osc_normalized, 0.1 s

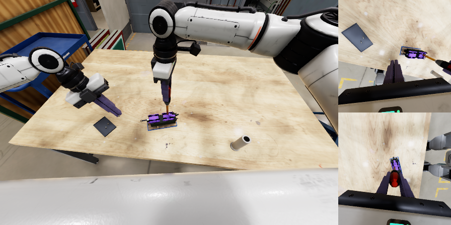R 469 -6 226, 0 -1 -100, -96 26 0, 30. L 424 213 173, -3 -36 -93, 45 -84 31, 2. Base. Head -2 56. Camera 140 -3 583, 56 -2 -83, -4 -100 0

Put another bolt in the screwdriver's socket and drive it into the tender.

[0.000, 0.000, 0.000, 0.000, 0.000, 0.000, 0.68, -0.012, -0.045, -0.014, -0.038, 0.069, 0.076, 1.00, 0.000, 0.000, 0.000, 0.000, 0.000]
